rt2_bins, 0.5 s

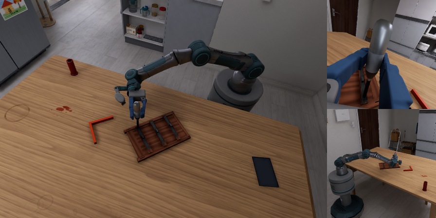R 648 -535 164, 92 40 -5, 40 -92 -1, 29. Base. Camera 1109 -304 887, -60 -12 -79, -31 95 9

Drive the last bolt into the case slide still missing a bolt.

0 128 128 127 128 128 128 254 128 128 128
